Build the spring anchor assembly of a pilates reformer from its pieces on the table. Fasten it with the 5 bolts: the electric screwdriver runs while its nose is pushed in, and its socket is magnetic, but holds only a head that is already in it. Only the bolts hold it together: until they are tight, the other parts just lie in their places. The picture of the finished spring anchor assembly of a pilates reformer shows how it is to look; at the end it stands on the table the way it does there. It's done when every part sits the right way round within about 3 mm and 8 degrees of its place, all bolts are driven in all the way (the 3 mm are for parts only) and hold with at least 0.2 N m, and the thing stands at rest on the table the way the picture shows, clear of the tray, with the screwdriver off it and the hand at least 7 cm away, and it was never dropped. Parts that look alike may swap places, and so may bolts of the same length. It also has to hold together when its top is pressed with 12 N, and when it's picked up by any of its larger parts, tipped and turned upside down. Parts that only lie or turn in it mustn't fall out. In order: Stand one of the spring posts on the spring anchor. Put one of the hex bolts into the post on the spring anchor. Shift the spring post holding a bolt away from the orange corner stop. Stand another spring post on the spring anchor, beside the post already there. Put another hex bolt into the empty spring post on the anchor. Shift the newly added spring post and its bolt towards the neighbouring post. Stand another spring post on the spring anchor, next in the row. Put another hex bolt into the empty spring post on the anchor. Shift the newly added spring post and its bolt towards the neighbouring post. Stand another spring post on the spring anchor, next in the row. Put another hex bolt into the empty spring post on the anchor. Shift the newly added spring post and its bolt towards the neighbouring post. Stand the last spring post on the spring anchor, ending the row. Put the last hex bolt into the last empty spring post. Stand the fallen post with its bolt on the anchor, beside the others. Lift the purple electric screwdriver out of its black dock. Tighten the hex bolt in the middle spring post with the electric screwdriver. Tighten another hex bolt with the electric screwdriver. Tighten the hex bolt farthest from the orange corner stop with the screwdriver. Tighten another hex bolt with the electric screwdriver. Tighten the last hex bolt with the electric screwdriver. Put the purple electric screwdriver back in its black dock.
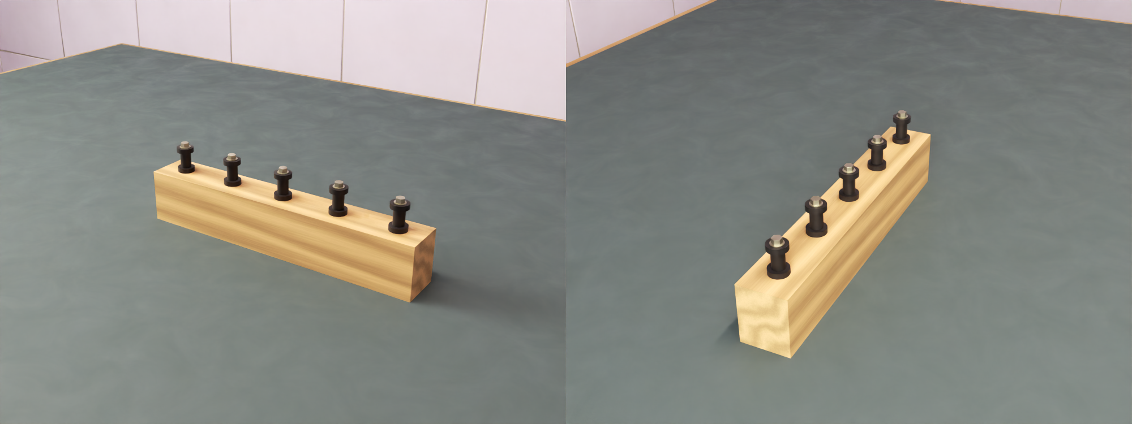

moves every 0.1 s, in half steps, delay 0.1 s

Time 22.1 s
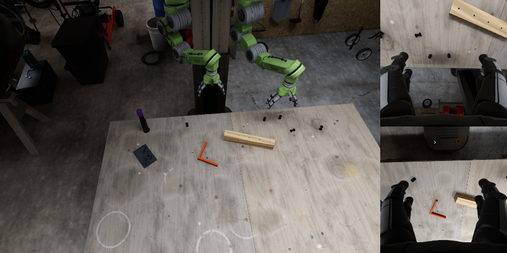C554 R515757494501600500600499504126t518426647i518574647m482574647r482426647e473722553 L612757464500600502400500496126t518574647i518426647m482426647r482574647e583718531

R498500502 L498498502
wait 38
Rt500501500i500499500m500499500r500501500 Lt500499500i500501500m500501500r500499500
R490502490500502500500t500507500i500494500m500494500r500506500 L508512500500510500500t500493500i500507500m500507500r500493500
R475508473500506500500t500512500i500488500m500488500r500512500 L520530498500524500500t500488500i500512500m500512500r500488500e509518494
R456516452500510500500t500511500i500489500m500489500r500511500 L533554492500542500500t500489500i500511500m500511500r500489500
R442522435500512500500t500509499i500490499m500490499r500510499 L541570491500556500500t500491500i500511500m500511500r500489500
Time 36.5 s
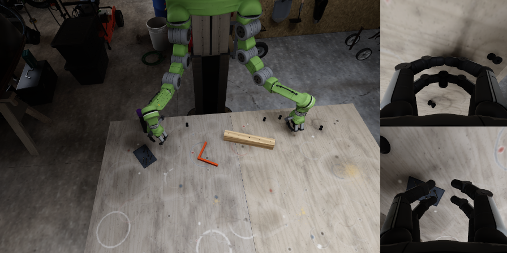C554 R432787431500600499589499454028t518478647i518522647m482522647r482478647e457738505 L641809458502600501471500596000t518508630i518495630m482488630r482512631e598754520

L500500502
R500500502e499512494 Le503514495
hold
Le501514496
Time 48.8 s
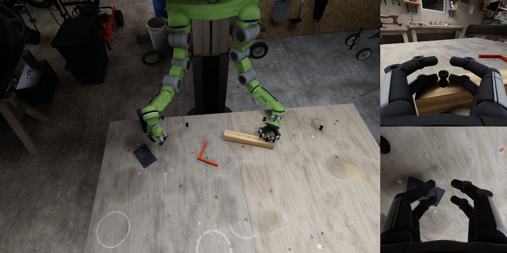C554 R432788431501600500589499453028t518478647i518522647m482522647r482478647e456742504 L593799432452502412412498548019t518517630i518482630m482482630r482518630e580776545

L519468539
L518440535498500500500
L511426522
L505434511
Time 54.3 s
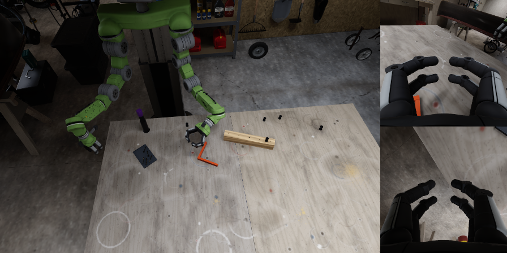C554 R337788420500600500589499454028t518478647i518522647m482522647r482478647e362742493 L476784421428529437431476568017t518516630i518483630m482483630r482517630e486770530

L395500497550528487500
L394500502551526480500
L393496506552524474500
L394496510552520468500
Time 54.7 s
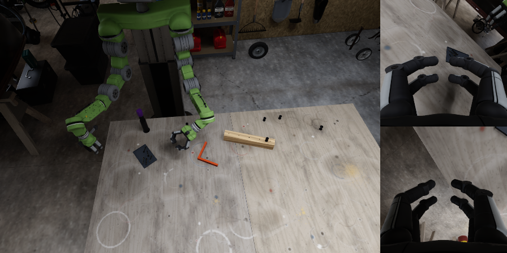C554 R337788420500600500589499453028t518478647i518522647m482522647r482478647e362742493 L454784421423554466440459569017t518516630i518483630m482483630r482517630e485763518

L395496518550514460500
L397496524547508452500
L401496527541500446500
L406496528534494441500
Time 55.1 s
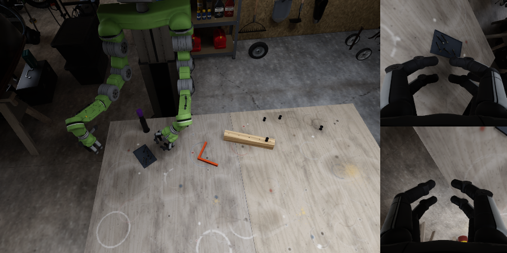C554 R337788420500600500589499453028t518478647i518522647m482522647r482478647e362742493 L433785425442581496433455559017t518516630i518483630m482483630r482517630e476752505

L408498529523488437500
L413500530512484438500
L423500530501480442500
L438506526493482452500e428484500
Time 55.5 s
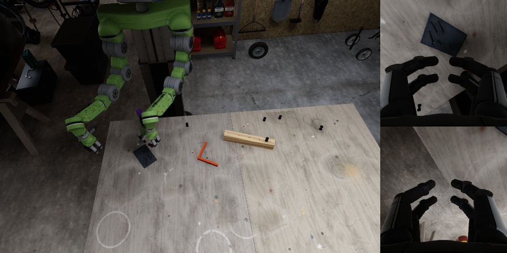C554 R337788420501600500589499453028t518478647i518522647m482522647r482478647e362742493 L415786430482598506413481546017t518516630i518483630m482483630r482517630e460740498

L461516519493488471500
L484520512497494486500
L497512505
hold
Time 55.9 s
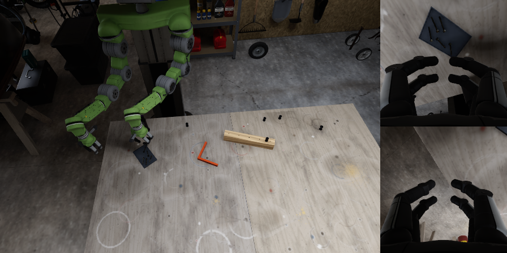C554 R337788420501600499589499454028t518478647i518522647m482522647r482478647e362743493 L408790433501600502408500540017t518516630i518483630m482483630r482517630e449739498

L502500502498500500500
hold
L501498504
hold
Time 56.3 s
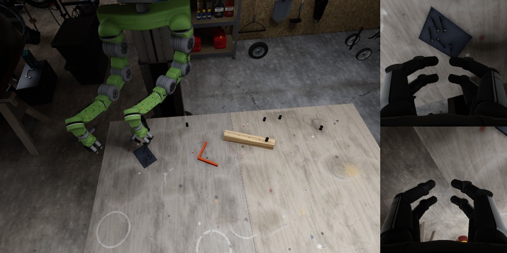C554 R337788420501600500589499454028t518478647i518522647m482522647r482478647e362743493 L408790433501600501408500540017t518516630i518483630m482483630r482517630e449739499

hold
hold
hold
L502498502
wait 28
Lt500502500i500498500m500498500r500501500
L498510500498496498500t500505500i500496500m500496500r500504500
L492526500495492495500
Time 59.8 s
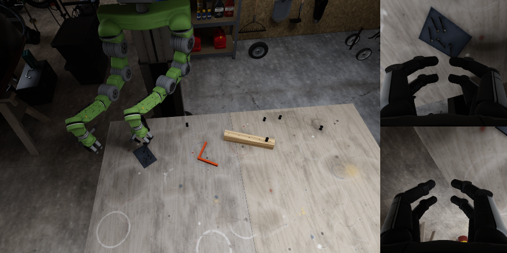C554 R337788420501600500589499453028t518478647i518522647m482522647r482478647e362743493 L408790433501600501408500540017t518517630i518483630m482483630r482517630e449739499

L484546500490488492500
L479558499488484491500
L477562499485482489500
L479558499487482489500
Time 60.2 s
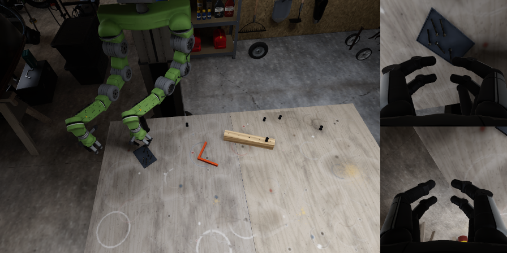C554 R337788420501600500589499453028t518478647i518522647m482522647r482478647e362743493 L405798432506600496405507532025t518521630i518480630m482479630r482521630e446743500

L484548500490486492500
L492536502493492495500
L498522502493496497500
hold
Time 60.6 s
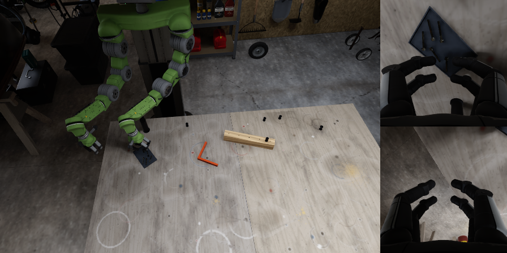C554 R337788420501600500589499453028t518478647i518522647m482522647r482478647e362743493 L402809431513599491404515522026t518521630i518480630m482479630r482521630e442746500

hold
hold
hold
hold
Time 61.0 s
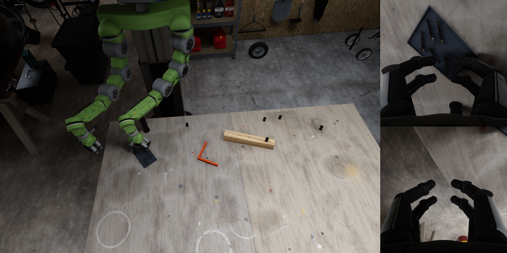C554 R337788420501600500589499453028t518478647i518522647m482522647r482478647e362743493 L402810431514598489404516521026t518521630i518480630m482479630r482521630e442747501

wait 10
L502502502t500496500i500502500m500502500r500498500
L501516496t500493500i500505500m500504500r500495500
L502534489m500504500
L502540489i500505500m500504500r500495500
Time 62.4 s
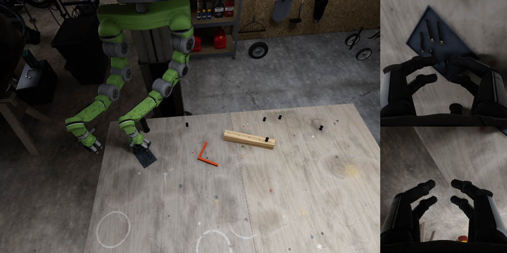C554 R337788420501600500589499453028t518478647i518522647m482522647r482478647e362743493 L402813430514598489404516521018t518516630i518482630m482482630r482518630e442747500

L501538494t500503500i500501500m500500501r500499500
L500528498t500500499i500503499m500503499r500497499
L500518502t500497498i500507497m500507497r500493497
L500506502t500493497i500510495m500511495r500490495
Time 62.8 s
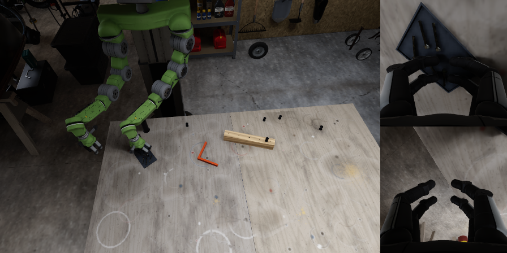C554 R337788420501600500589499454028t518478647i518522647m482522647r482478647e362743493 L402820429514598489404516521014t518516630i518486630m482484630r482515630e441748498

Lt500494498i500509496r500491496
Lt500495499i500506498m500506498r500494498
Lt500503503i500493504m500494504r500507504
hold
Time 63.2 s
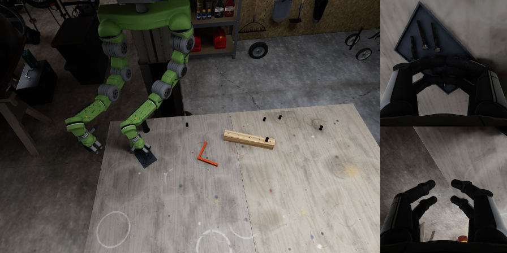C554 R337788420501600500589499453028t518478647i518522647m482522647r482478647e362743493 L402821429514598489404516521000t518509628i518495626m482493627r482506627e441749498

hold
hold
Lt500498501i500500501m500501501r500500501
Lt500494500i500504500m500505500r500496500
Lm500505500
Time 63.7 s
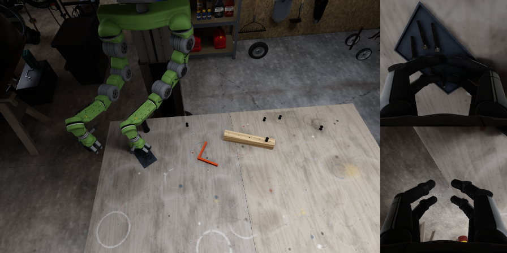C554 R337788420501600500589499453028t518478647i518522647m482522647r482478647e362743493 L402821429514598489404516521010t518513631i518487630m482487631r482514630e441749498

Lt500495500i500505500m500505500r500495500
Lt500496500i500505500m500505500r500495500
Lm500505500r500495500
Lt500501499i500501499m500501499r500499499
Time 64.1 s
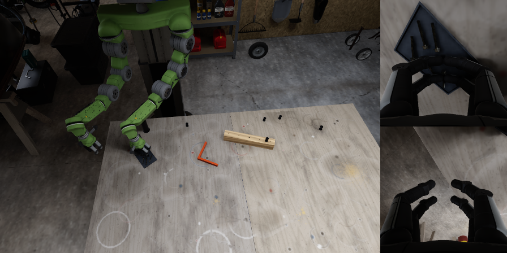C554 R337788420501600500589499453028t518478647i518522647m482522647r482478647e362743493 L402821429514598489404516521000t518506631i518492631m482492631r482509631e441749498

Lt500499498i500503497m500504497r500496497
Lt500498497i500505497m500505496r500495496
Lt500497498r500495497
Li500504498
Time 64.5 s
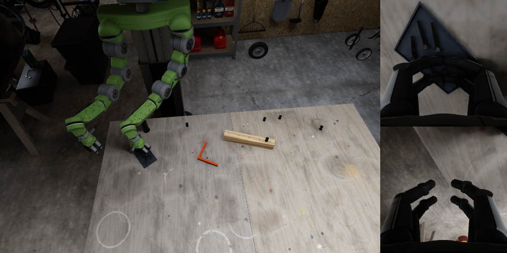C554 R337788420501600500589499453028t518478647i518522647m482522647r482478647e362743493 L402821429514598489404516521000t518506630i518493630m482493631r482508630e441749498

hold
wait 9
L502494502
L502486502
L503476503
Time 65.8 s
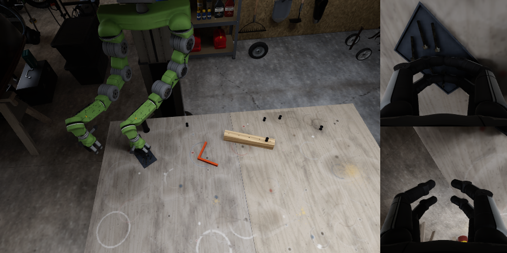C554 R337788420501600500589499453028t518478647i518522647m482522647r482478647e362743493 L402820429514598489404516521000t518506630i518494630m482493631r482508630e441749498

L501466504
L500458502
L500450502e497486495
L502440502
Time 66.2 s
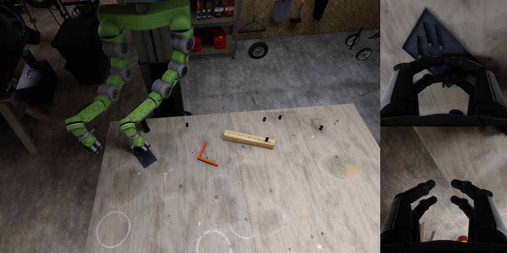C554 R337788420501600500589499454028t518478647i518522647m482522647r482478647e362743493 L401814429514598489404516521000t518506630i518494630m482493631r482508630e441747499

L502432502
L502426502
L502424502502500500500
L500432502
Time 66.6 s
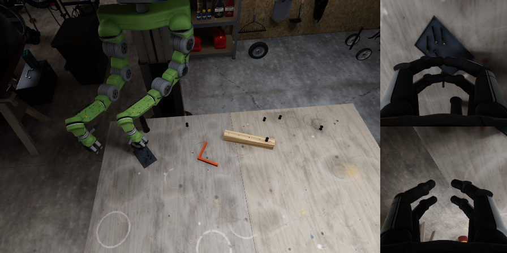C554 R337788420501600500589499453028t518478647i518522647m482522647r482478647e362743493 L402801429514598489404516521000t518506630i518494630m482493631r482508630e442743499

L502448502
L502470502e496490493
hold
hold
